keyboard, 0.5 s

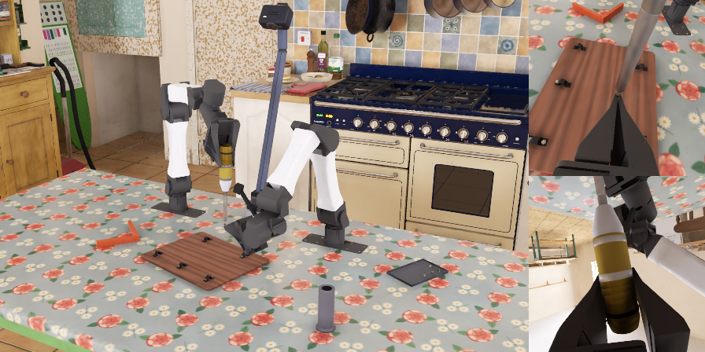R -111 538 1712, 34 47 -81, 91 6 42, 36. L -110 724 1698, -67 51 54, 66 7 75, 1. Camera 1600, 0 32 95, 100 1 0

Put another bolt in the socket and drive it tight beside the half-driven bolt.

R> x10 L> d1 r4 s1 x1
